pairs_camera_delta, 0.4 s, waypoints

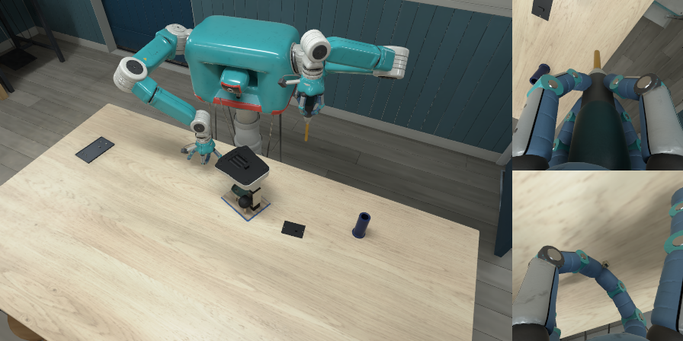R -207 -40 1437, 1 67 74, 21 -73 66, 0, tips 0 -4 110, 82 0 119, 0 6 111, -85 0 118. L 166 -196 1084, 2 68 74, -79 -44 43, 22, tips 0 17 123, 17 0 123, 0 -19 123, -19 0 123. Base. Camera 1079, -1 -67 -74

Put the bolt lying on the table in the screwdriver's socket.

R: position x=-34 y=-41 z=+2 rotation rx=-1.9 ry=-6.4 rz=-11.5 thumb thumb_x=+0 thumb_y=+8 thumb_z=-7 index index_x=-6 index_y=+0 index_z=+3 middle middle_x=+0 middle_y=-13 middle_z=-10 ring ring_x=+1 ring_y=+0 ring_z=+0 | L: position x=+0 y=-1 z=+0 rotation rx=+0.1 ry=+0.4 rz=-0.4 grip=-15 thumb thumb_x=-1 thumb_y=-24 thumb_z=-14 index index_x=-31 index_y=+2 index_z=-23 middle middle_x=-5 middle_y=+32 middle_z=-20 ring ring_x=+34 ring_y=+2 ring_z=-23 | base forward=+1 left=+0 turn_left=+0.0
